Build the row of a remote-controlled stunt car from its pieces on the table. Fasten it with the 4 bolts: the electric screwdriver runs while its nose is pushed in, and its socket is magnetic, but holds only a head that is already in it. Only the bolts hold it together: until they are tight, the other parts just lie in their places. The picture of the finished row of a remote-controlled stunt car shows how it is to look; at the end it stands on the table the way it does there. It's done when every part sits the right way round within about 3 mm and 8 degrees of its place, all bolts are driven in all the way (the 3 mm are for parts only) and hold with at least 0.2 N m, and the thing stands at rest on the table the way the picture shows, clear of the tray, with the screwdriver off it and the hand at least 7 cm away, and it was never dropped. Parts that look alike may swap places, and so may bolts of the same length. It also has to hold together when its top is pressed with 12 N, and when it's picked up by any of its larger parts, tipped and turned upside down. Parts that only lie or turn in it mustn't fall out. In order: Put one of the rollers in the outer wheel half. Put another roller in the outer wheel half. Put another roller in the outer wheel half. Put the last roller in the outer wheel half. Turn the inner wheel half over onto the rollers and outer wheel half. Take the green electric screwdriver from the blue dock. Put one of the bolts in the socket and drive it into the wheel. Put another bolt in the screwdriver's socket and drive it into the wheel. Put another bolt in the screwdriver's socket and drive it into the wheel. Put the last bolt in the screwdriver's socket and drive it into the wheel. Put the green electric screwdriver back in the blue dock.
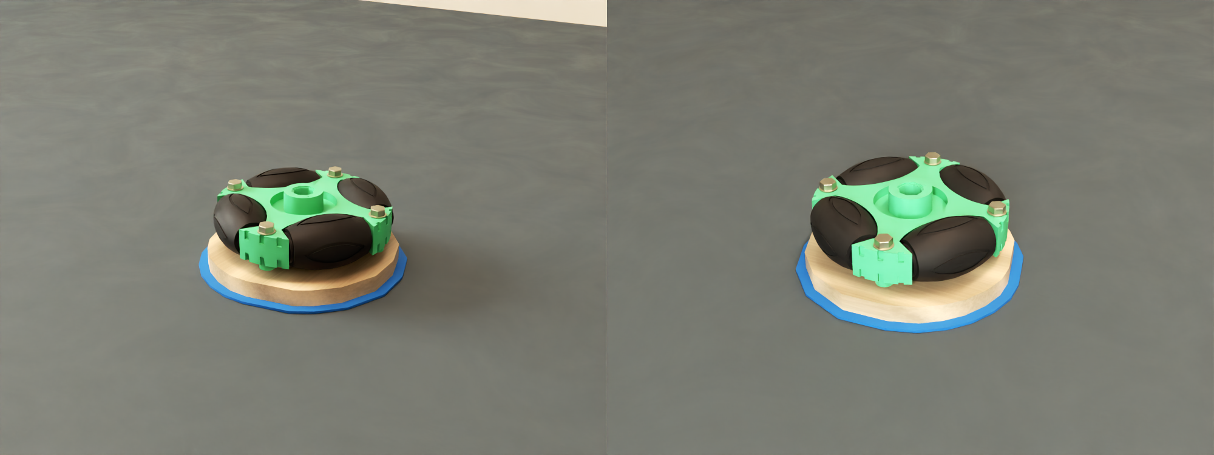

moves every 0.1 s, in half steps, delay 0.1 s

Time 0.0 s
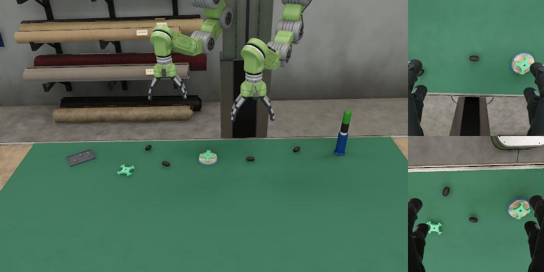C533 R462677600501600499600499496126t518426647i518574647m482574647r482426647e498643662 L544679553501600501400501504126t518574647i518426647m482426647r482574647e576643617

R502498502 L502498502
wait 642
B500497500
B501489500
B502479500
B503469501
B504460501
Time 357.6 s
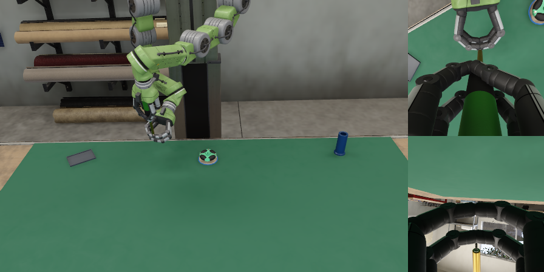C533 R449710563467546418594509467000t518494629i518505629m482504629r482495629e426679681 L445673553492596526587519455000t521500642i518492647m482502641r482510646e492622600

hold
L504496502
R494502500502502502500t500505497i500493496m500493496r500507496 L506496496498500500500
R484506499506506504500t500501499i500498499m500499499r500501499 L511496487496500500500
R460506492514514507500t500492501i500508501m500509501r500491501 L523506471492502500500
R437502487523520511500t500497501i500504501m500505501r500496501 L534518456488502501500
R419496482531526510500t500493500i500508501m500509501r500492501 L550532455486504501500
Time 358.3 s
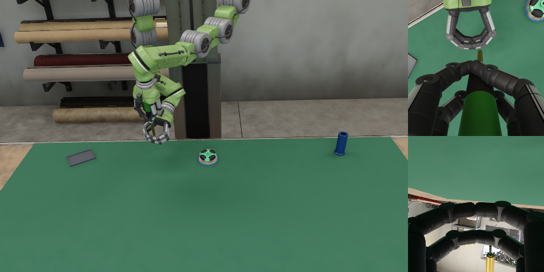C533 R444711562461549422592514463000t518492630i518506629m482505629r482494629e428679679 L447674550493597524587518454000t521500642i518492647m482502641r482510646e493622599

R409492483535528510500t500490501i500511501m500511501r500490501 L562544465484504501500
R403490487540528506500t500488501i500513501m500513501r500487501 L576548488484504501500
R399490491544526502500t500491500 L583544510484502499500e552576543
R400486497544522496500t500496500i500505500e515498409 L586538530486502499500
R398486501546520490500 L586532542488504501500e557568565
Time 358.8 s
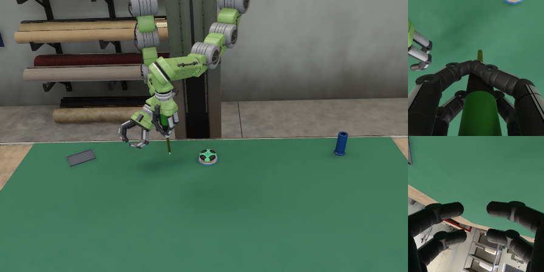C533 R418711558443567452581534452027t518478631i518521631m482521631r482479631e436679664 L463685542493599511586512450000t521500642i518492647m482502641r482510646e503637603

R398490505545516482500e487494401 L587534552490504499500
R398482505543514476500 L583524554490502499500e552548574
R398488511538508468500e457478404 L581532560494502498500
R396482511532504462500 L577522556492502498500e548534574
R397490517526500459500e428470425 L569530555494502498500
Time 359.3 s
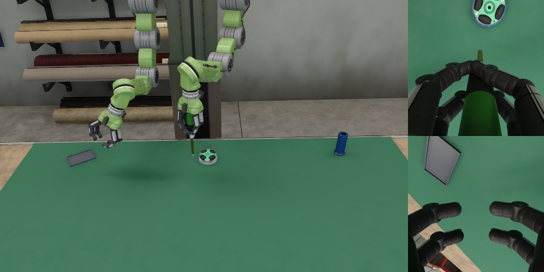C533 R391709559454588489582537456030t518477631i518523631m482523631r482477631e431674641 L486693554492600500584507447000t521500642i518492647m482502641r482510646e518654622

R397484519516496457500 L556522543
R403494525508492456500 L536526530500500498500
R413488522500492460500 L517514513
R437494521499494472500
R461494516497496484500 L502502504
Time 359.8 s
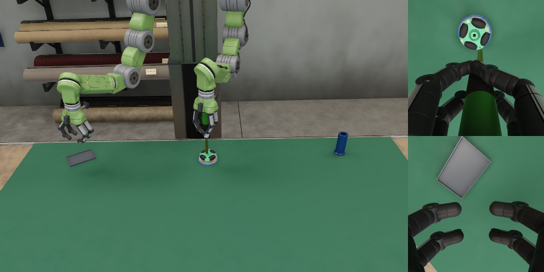C533 R366707565492600500593507463030t518477631i518523631m482523631r482477631e410665628 L498700564493600496584504446000t521500642i518492647m482502641r482510646e525662635

R485494511498498492500
R498494506498498498500
hold
hold
hold
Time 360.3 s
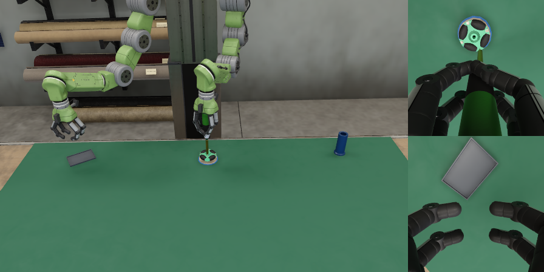C533 R361706567501600499594499466030t518477631i518523631m482523631r482477631e405663627 L498701564493600497584504446000t521500642i518492647m482502641r482510646e525662635

hold
hold
hold
hold
hold
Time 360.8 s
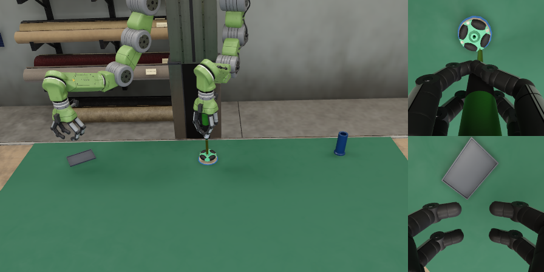C533 R361706567501600499594499466030t518477631i518523631m482523631r482477631e405663627 L498701564493600497584504446000t521500642i518492647m482502641r482510646e525662635

hold
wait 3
L502500502
L502506502
L502508502
L502508502
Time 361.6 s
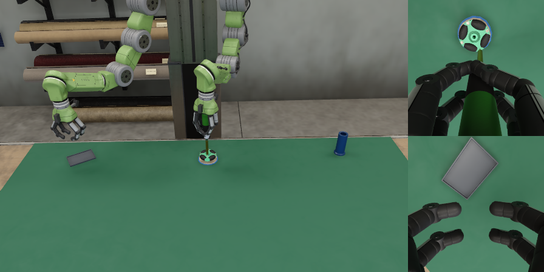C533 R361706567500600499594499466030t518477631i518523631m482523631r482477631e405663627 L498702564493600497584504446000t521500642i518492647m482502641r482510646e525662635

L500504502
L500502502
L500502500
L502502500
L502502502
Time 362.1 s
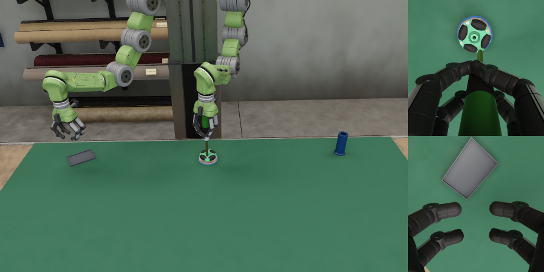C533 R361706567500600499594499466030t518477631i518523631m482523631r482477631e405663627 L498704564493600497584504446000t521500642i518492647m482502641r482510646e525663636

L502502502
hold
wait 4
L502498504
L502504504
L502510502
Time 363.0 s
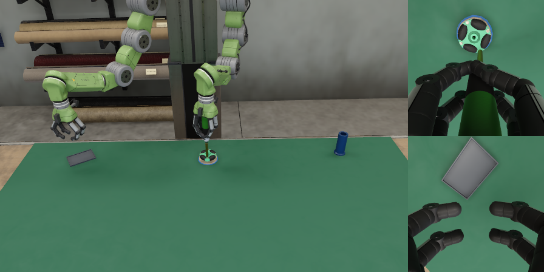C533 R361706567500600499594499466030t518477631i518523631m482523631r482477631e405663627 L498705564493600497584504446000t521500642i518492647m482502641r482510646e525664636

L502510502
L502510502
L502512502
hold
L502510504
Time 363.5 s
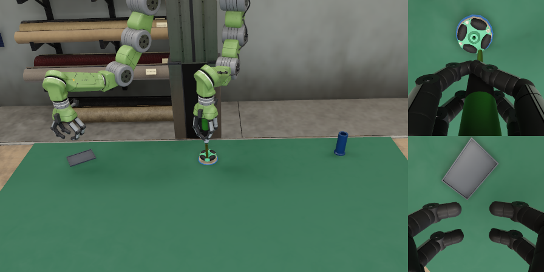C533 R361706567500600499594499466030t518477631i518523631m482523631r482477631e405663627 L498706563493600496584504446000t521499642i518492647m482502641r482510646e525664636

hold
hold
hold
hold
hold
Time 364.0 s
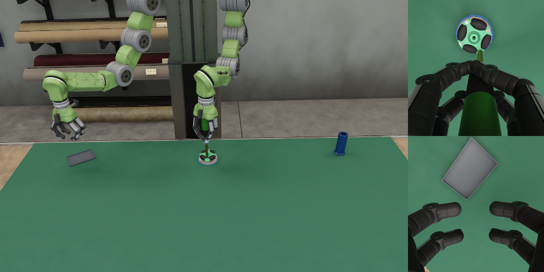C533 R361706567500600499594499466030t518477631i518523631m482523631r482477631e405663627 L498707563493600496584504446000t521499642i518492647m482502641r482510646e525665636

hold
hold
hold
hold
hold
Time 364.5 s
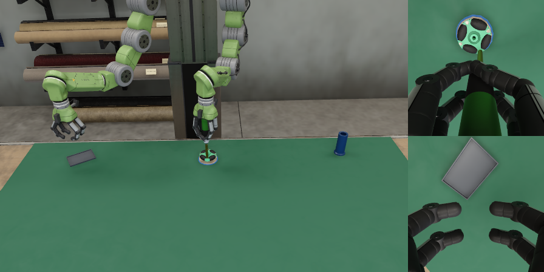C533 R361706567500600499594499466030t518477631i518523631m482523631r482477631e405663627 L498707563493600496584504446000t521499642i518492647m482502641r482510646e525665636

hold
hold
hold
L504508502
hold
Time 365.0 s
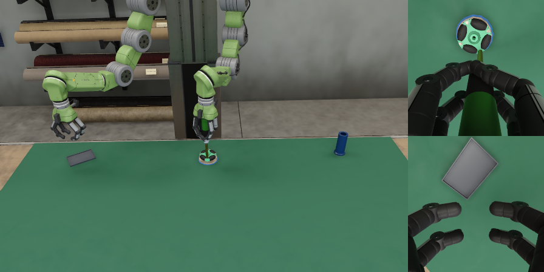C533 R361706567500600499594499466030t518477631i518523631m482523631r482477631e405663627 L498707563493600496584504446000t521499642i518492647m482502641r482510646e525665636

hold
L502506504
hold
L502508504
hold
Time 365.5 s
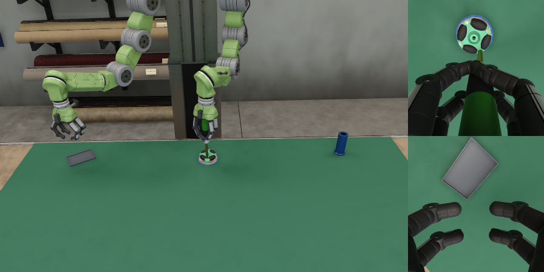C533 R361706567500600499594499466030t518477631i518523631m482523631r482477631e405663627 L498707563493600496584504446000t521499642i518492647m482502641r482510646e525665636

hold
hold
hold
hold
hold
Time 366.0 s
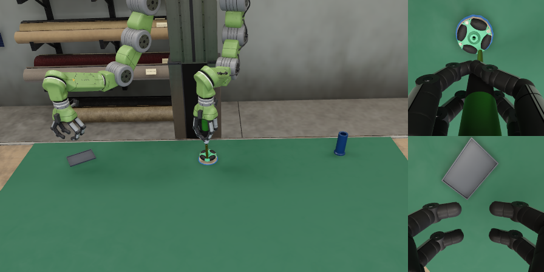C533 R361706567500600499594499466030t518477631i518523631m482523631r482477631e405663627 L498707563493600496584504446000t521499642i518492647m482502641r482510646e525665636

hold
L504508504
hold
hold
hold
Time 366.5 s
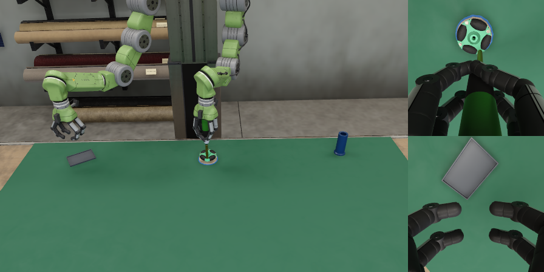C533 R361706567500600499594499466030t518477631i518523631m482523631r482477631e405663627 L498707564493600496584504446000t521499642i518492647m482502641r482510646e525665636

L502508502
hold
hold
hold
hold
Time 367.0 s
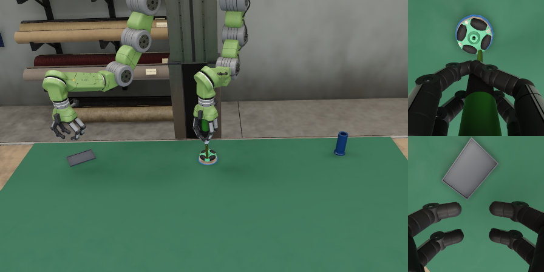C533 R361706567500600499594499466030t518477631i518523631m482523631r482477631e405663627 L498708563493600496584504446000t521499642i518492647m482502641r482510646e525665636

L502508504
hold
hold
hold
L502508504
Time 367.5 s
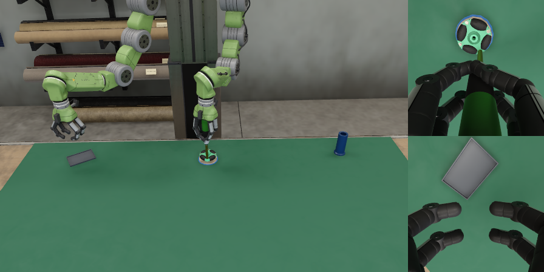C533 R361706567500600499594499466030t518477631i518523631m482523631r482477631e405663627 L498708563493600496584504446000t521499642i518492647m482502641r482510646e525665636

hold
L502508504i500548460
L504508504500502500500m500534471
L504510504
hold
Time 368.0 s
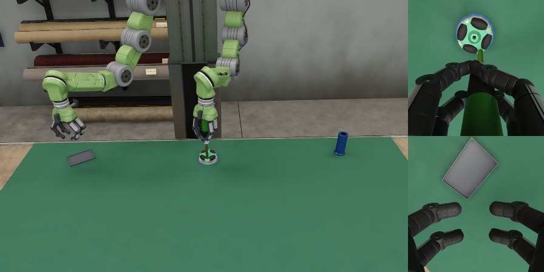C533 R361706567501600499594499466030t518477631i518523631m482523631r482477631e405663627 L497708563493600496584504446000t521498641i518492647m482502642r482510646e526665636

hold
hold
hold
hold
hold
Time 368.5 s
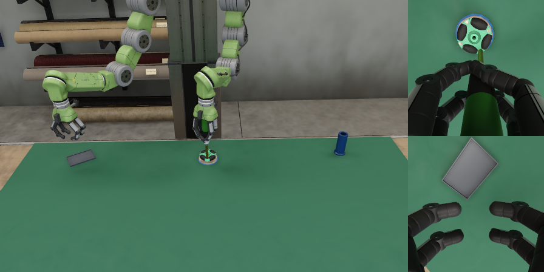C533 R361706567500600499594499466030t518477631i518523631m482523631r482477631e405663627 L498708563493600496584504446000t521498641i518492647m482502642r482510646e526665636

hold
hold
L504506504
L504502504
L506500502500500502500
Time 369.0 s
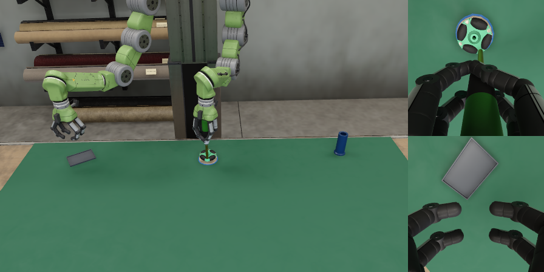C533 R361706567500600499594499466030t518477631i518523631m482523631r482477631e405663627 L498708563493600496584504446000t521498641i518492647m482502642r482510646e526665636

L510498500500500506500
L518498497503500514500
L526500497507500520500
L532502494507500524500
L532504494507500526500
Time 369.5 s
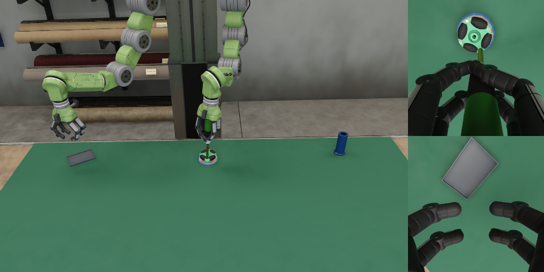C533 R361706567501600499594499466030t518477631i518523631m482523631r482477631e405663627 L500707563483599498583513446000t521499641i518492647m482502642r482510646e528665636

L532504496507500526500
L532506494507500524500
L530506495507500522500
L526502495507500520500
L520490497505500512500
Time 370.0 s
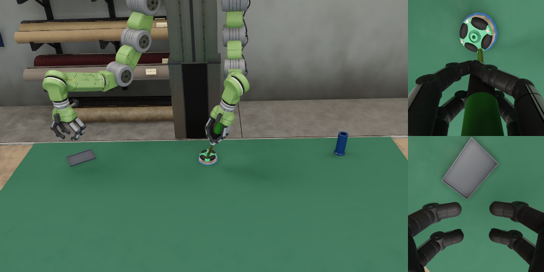C533 R361706567501600499594499466030t518477631i518523631m482523631r482477631e405663627 L507708561461592504578535448000t521499641i518492647m482502642r482510646e534666633

L516474499502500504500
L510464500
L506468502500500500500
L502478502
L502490500
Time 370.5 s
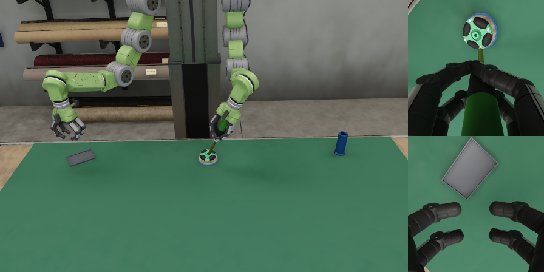C533 R361706567500600499594499466030t518477631i518523631m482523631r482477631e405663628 L510702560456590506576541449000t521499642i518492647m482502642r482510646e536664631

hold
hold
hold
hold
hold
hold
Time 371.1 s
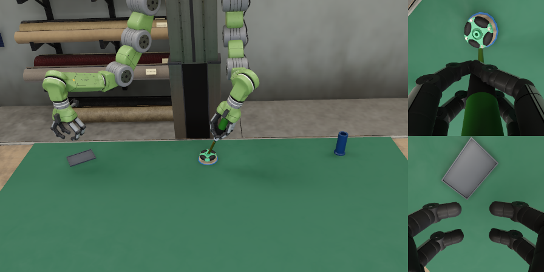C533 R361706567500600499594499466030t518477631i518523631m482523631r482477631e405663627 L510701560456590506575541449000t521499642i518492647m482502642r482510646e536663630

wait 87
L514494503
L530492506498502498500
L559488509498504494500
L583484514498504492500
L599480515498506492500
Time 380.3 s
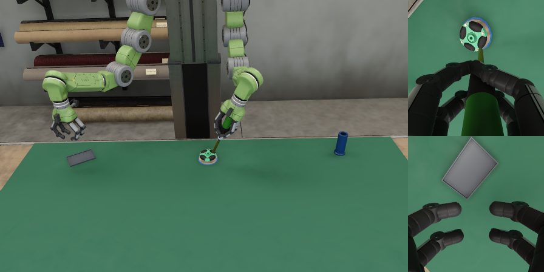C533 R361706567501600499594499466030t518477631i518523631m482523631r482477631e405663627 L516700561458590506575539447000t521499642i518492647m482502642r482510646e537662631

L603480517498506492500e526454507
Re500498498 L603480515496506492500e524446507
L603480515496506492500
L601484517498506490500e526456499
Re500498496 L601480513498506490500
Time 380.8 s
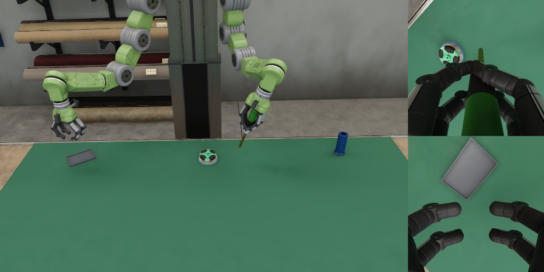C533 R361707567501600499594499466030t518477631i518523631m482523631r482477631e405663628 L543696564464593505575533442000t521499642i518492647m482502642r482510646e544652634

L601480515498506490500e528458493
Re500508498 L599478517498506490500
L599474515496506490500
L599482517498506492500
L601478515496506490500
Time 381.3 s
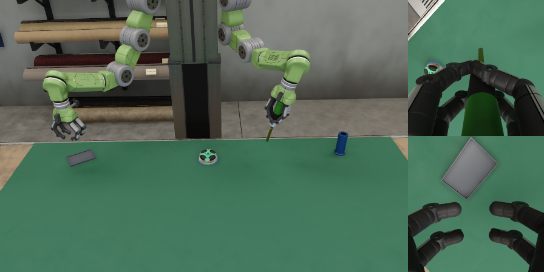C533 R361706567501600499594499466030t518477631i518523631m482523631r482477631e405663628 L569691568471596504574525438000t521499642i518492647m482502642r482510646e551643632

L599482515496506490500
L601480515498506490500
L603478513498506490500
L605480513496506490500
L605480513496506490500
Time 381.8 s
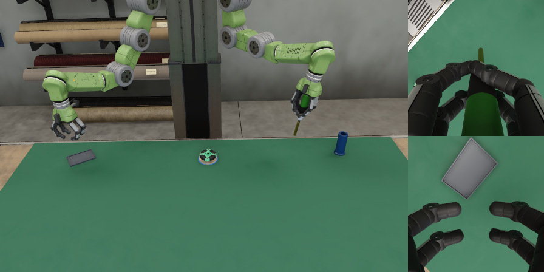C533 R361706567500600499594499466030t518477631i518523631m482523631r482477631e405663627 L597686571478598503572518433000t521499642i518492647m482502642r482510646e562636629

L601478515496506490500e549470488
L599476515496506490500
L597476517496506490500
L597476517496504490500
L593480515496504490500
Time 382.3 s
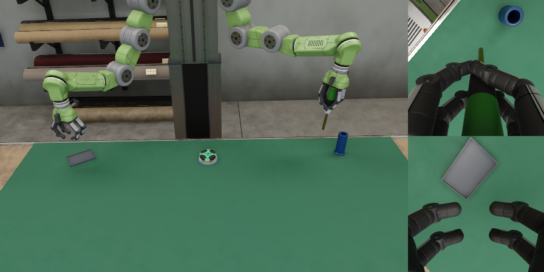C533 R361706567500600499594499466030t518477631i518523631m482523631r482477631e405663628 L624682575485599501569511428000t521499642i518492647m482502642r482510646e576628626

L585490514496504490500
L561504509498504492500
L534518506
L514520501498500496500
L502516500
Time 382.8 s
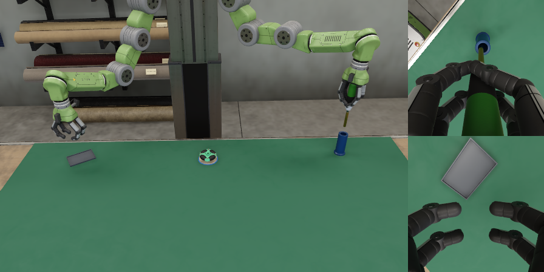C533 R361706567500600499594499466030t518477631i518523631m482523631r482477631e405663628 L644682577490600500567506426000t521499642i518492647m482502642r482510646e587625624

L496508500
hold
hold
hold
hold
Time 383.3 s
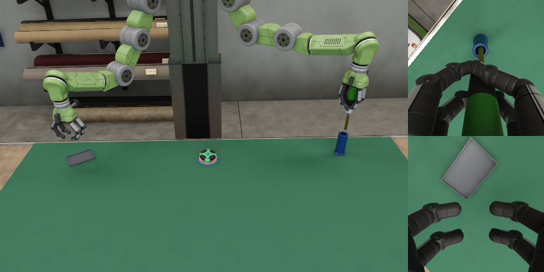C533 R361706567500600499594499466030t518477631i518523631m482523631r482477631e405663628 L644684577492600499567505426000t521499642i518492647m482502642r482510646e587627624

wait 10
L498498502498500502500
L496502500
L496510500496500502500
L496516500496500502500
L498522502498500502500
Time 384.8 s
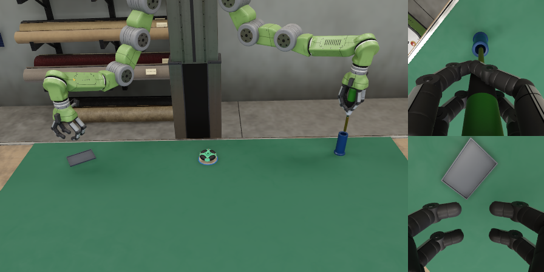C533 R361706567500600499594499466030t518477631i518523631m482523631r482477631e405663628 L644687577490599497567505426000t521499642i518492647m482502642r482510646e588627624

L500528502
L500534502
L498540502
L498548502
L498556502
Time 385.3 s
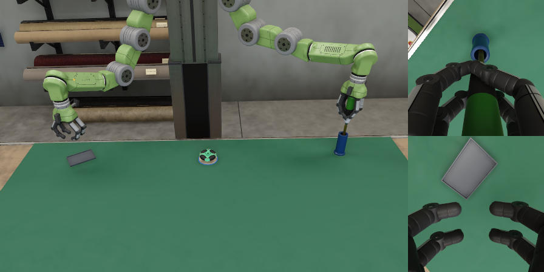C533 R361706567500600499594499466030t518477631i518523631m482523631r482477631e405663628 L644697576489599497567505426000t521499642i518492647m482502642r482510646e588631624

L498554502
L496548502
L498536504
L498526504
L498516502
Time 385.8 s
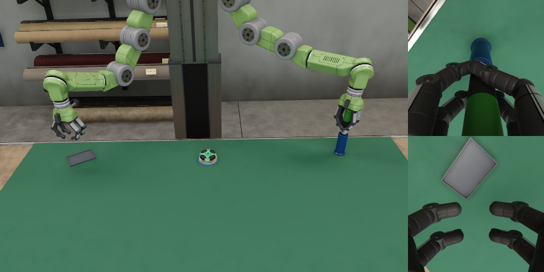C533 R361706567500600499594499466030t518477631i518523631m482523631r482477631e405663628 L644710577489599497567505426000t521499642i518492647m482502642r482510646e588637624

L498508502
L500504502
hold
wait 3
L502500502t498478484i500546462m500533472r500455464
Lt498488492i500535476m500522484r500466477
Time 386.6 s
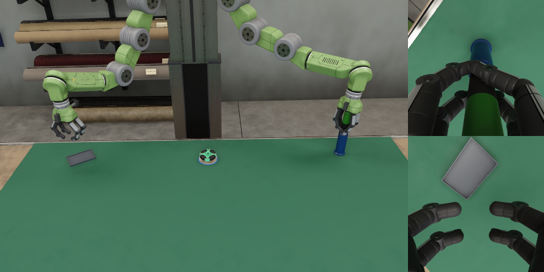C533 R361706567500600499594499466030t518477631i518523631m482523631r482477631e405663628 L643712577489599496567505426000t521499641i518492647m482502642r482510646e588638624

Lt499506501i500510493m500498499r500490494
Lt499518505i500492500m500482505r500507500
Lt498519505i500489500m500481505r500509500
Lt498520506i500490501m500485504
Lt498521506r500509501
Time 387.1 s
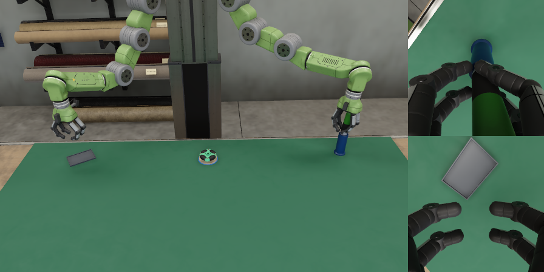C533 R361706567500600499594499466030t518477631i518523631m482523631r482477631e405663628 L643712577489599497567505426005t521507642i518486646m482486646r482513646e588638624

Lt497521505r500508501
Lt497522505i500498500m500497500r500509501
Lt497529504i500493500m500492500r500515501
Lt496532503i500490500m500490500r500518500
L504504498498502500500t496532502r500518500
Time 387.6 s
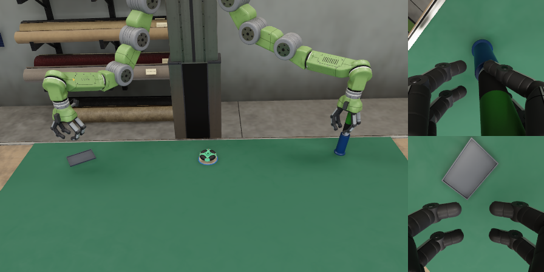C533 R361706567501600499594499466030t518477631i518523631m482523631r482477631e405663627 L643712577489599497567505426024t521519645i518479647m482478646r482521646e589637624

Lt496529501r500517500
L504504496t495527501r500517501
Lt495526500i500496500m500496500r500521501
Lt500499500i500491500m500491500r500509500
Lt502489501r500500501
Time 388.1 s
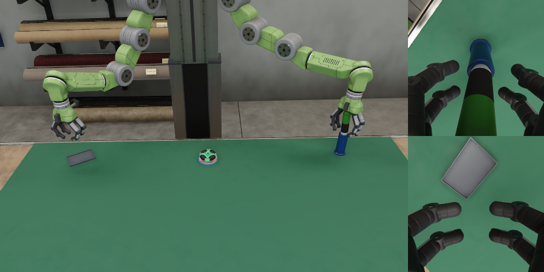C533 R361706567500600499594499466030t518477631i518523631m482523631r482477631e405663627 L644712576489599497567505426065t516552646i518471647m482471646r482540646e589637624

Lt503486501r500496501
Lt502491500
Lr500497500
Lt500498500
hold
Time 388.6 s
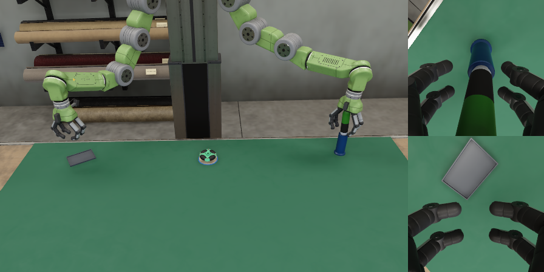C533 R361706567500600499594499466030t518477631i518523631m482523631r482477631e405663628 L643712577489599496567505426058t519538647i518464647m482464646r482538647e589638624

hold
hold
hold
Le498518500
hold
hold
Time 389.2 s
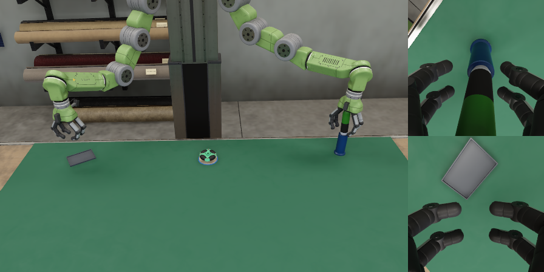C533 R361706567500600499594499466030t518477631i518523631m482523631r482477631e405663627 L644712577489599496567504426057t518537647i518463647m482464646r482537647e588639624

L500492502
L498484502
L500464502
L500446502
L500426502
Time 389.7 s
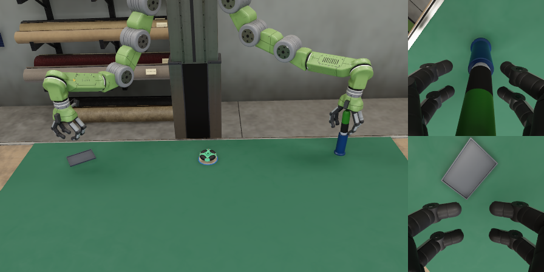C533 R361706567500600499594499466030t518477631i518523631m482523631r482477631e405664627 L644709577489599496567505426057t518537647i518463647m482464646r482537647e588639625

L498414502
L498406502
L498408500
L498430500
L498452500
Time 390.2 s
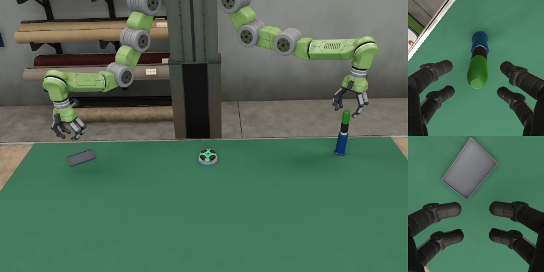C533 R361706567500600499594499466030t518477631i518523631m482523631r482477631e405664627 L644687577489599496567504426057t518537647i518463647m482464646r482537647e588631625

L498476502
hold
hold
hold
hold
